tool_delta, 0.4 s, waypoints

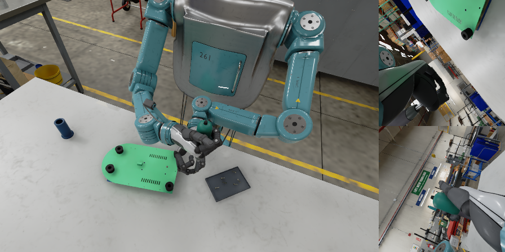R 108 351 289, 87 -45 20, 25 5 -97, 0, tips 65 96 78, 21 38 85, 4 32 68. L 56 547 271, 39 18 -90, 92 -6 38, 0, tips 18 -38 106, 19 -51 108, 7 -44 70. Base. Camera 1490, 5 77 64, 100 -7 0

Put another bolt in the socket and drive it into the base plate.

R500500501500499500500t499500502i501500489m501504491 L498499499t500498499i500501499m500500500
